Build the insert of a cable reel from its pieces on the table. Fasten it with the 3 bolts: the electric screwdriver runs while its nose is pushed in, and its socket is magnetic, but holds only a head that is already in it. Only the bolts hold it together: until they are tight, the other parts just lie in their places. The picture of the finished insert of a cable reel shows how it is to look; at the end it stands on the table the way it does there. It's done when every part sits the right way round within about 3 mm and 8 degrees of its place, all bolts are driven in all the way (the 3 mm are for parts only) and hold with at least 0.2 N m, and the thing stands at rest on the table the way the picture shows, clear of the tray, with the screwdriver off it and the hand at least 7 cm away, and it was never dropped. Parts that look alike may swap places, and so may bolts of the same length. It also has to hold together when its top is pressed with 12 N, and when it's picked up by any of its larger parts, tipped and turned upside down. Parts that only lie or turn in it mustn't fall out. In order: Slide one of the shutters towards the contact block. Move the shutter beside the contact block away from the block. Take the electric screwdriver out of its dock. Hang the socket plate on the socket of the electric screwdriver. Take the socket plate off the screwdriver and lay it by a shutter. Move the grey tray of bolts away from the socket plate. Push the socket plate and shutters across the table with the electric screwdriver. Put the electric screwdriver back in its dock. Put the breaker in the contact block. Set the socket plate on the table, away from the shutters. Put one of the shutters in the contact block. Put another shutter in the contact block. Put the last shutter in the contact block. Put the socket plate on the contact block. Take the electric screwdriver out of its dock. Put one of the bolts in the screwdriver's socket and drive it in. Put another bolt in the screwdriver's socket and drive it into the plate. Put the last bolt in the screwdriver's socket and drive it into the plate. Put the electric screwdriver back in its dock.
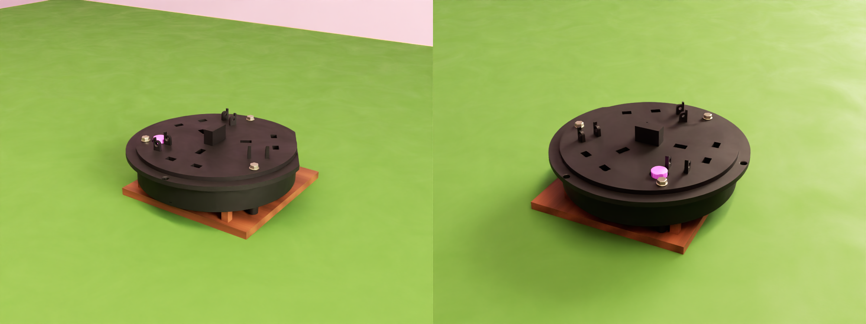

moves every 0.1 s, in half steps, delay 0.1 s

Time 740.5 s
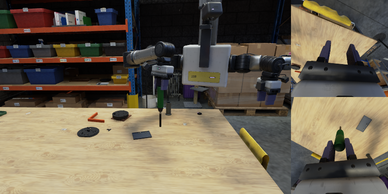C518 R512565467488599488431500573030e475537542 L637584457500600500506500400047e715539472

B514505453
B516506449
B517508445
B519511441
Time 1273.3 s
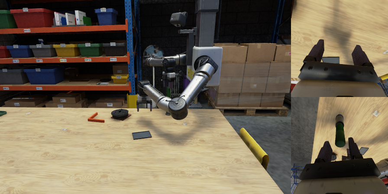C518 R541594588498600499550500413048e506553662 L494629557500600499600500499080e542602495

R500486500
hold
hold
hold
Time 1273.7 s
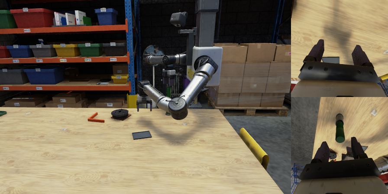C518 R541591588498600499550500413070e506552662 L494630557500600499600500499080e542602495

hold
hold
hold
hold
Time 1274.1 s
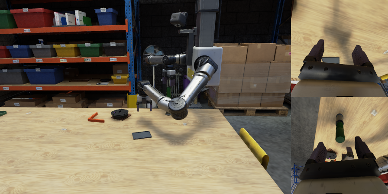C518 R541591588498600499550500413080e506552662 L494629557500600499600500499080e542602495

hold
hold
hold
hold
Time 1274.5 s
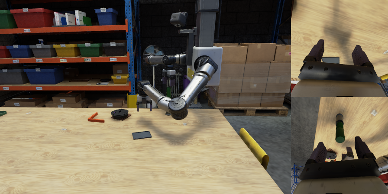C518 R541591588498600499550500413080e506552662 L494629557500600499600500499080e542602495

hold
hold
hold
hold
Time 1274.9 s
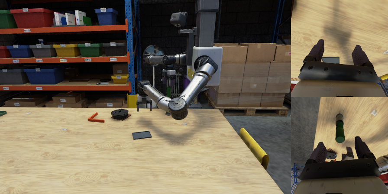C518 R541591588498600499550500413080e506552662 L494629557500600499600500499080e542602495

done
